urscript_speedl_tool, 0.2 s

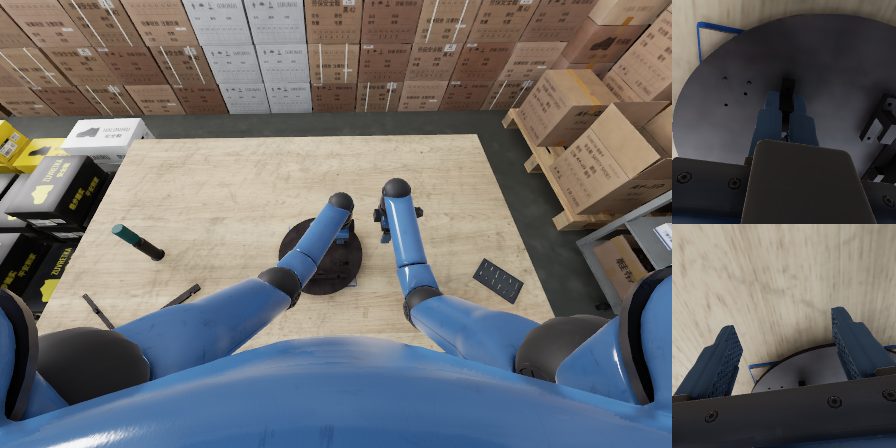R 169 799 439, 0 100 0, 4 0 -100, 80. L 17 854 429, 1 100 0, 4 0 -100, 10. Base. Camera 894, 0 87 50, 100 0 0

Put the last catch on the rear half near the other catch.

speedl(in_tool([0.000, 0.000, 0.000, 0.00, 0.00, 0.00]), a=5) # right
rq_move(37) # right
speedl(in_tool([0.000, -0.001, 0.016, 0.00, 0.00, 0.00]), a=5) # left
rq_move(254) # left
set_base([0.000, 0.000, 0.00])
